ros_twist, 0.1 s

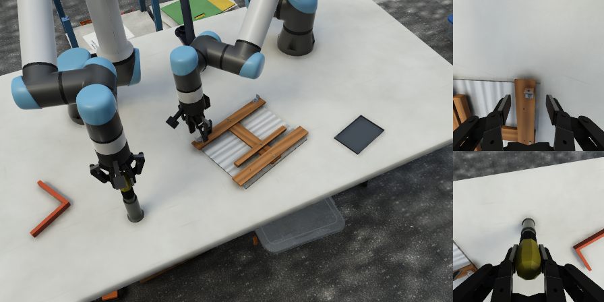R 538 -407 181, 1 0 -100, -14 -99 0, 33. L 372 -136 59, 12 4 -99, -95 -30 -12, 58. Camera 1210 -422 1073, -56 26 -78, 43 90 -1

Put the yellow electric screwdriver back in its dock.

right_twist: {linear: {x: -0.002, y: 0.001, z: -0.014}, angular: {x: 0.01, y: 0.04, z: 0.00}}
right_gripper: {position: 0.049}
left_twist: {linear: {x: 0.000, y: 0.000, z: 0.000}, angular: {x: 0.00, y: 0.00, z: 0.00}}
left_gripper: {position: 0.058}
